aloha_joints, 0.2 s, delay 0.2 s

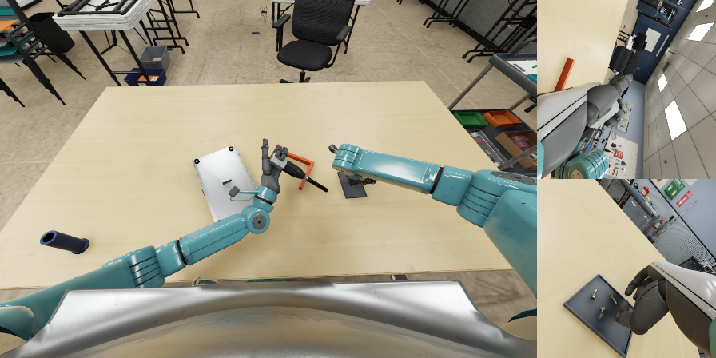R joints 59 39 -85 86 32 -100 136, 474 -342 780, 1 -9 -100, 13 -99 9, 4, tips 18 34 106, 18 61 108, 7 43 74. L joints 27 10 -67 82 71 44 105, 481 -59 990, 38 -47 80, -87 12 48, 0, tips 66 -94 80, 22 -43 78, 5 -41 76. Torso joints 327. Base. Head -1 58. Camera 131 -2 1368, 53 -1 -85, -2 -100 0
[0.465, 0.174, -1.169, 1.429, 1.240, 0.760, 1.831, 0.00, 0.066, -0.094, 0.080, 0.022, -0.043, 0.078, 0.005, -0.041, 0.076, 1.031, 0.677, -1.487, 1.499, 0.554, -1.752, 2.376, 0.04, 0.018, 0.034, 0.106, 0.018, 0.061, 0.108, 0.007, 0.043, 0.074, 0.327, 0.000, 0.000, 0.000, -0.022, 1.007]

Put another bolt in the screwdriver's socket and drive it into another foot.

[0.463, 0.173, -1.167, 1.431, 1.243, 0.758, 1.829, 0.00, 0.065, -0.095, 0.080, 0.022, -0.044, 0.073, 0.005, -0.042, 0.070, 1.017, 0.634, -1.501, 1.398, 0.542, -1.686, 2.367, 0.04, 0.017, 0.033, 0.106, 0.018, 0.061, 0.108, 0.007, 0.043, 0.074, 0.327, 0.000, 0.000, 0.000, -0.022, 1.007]
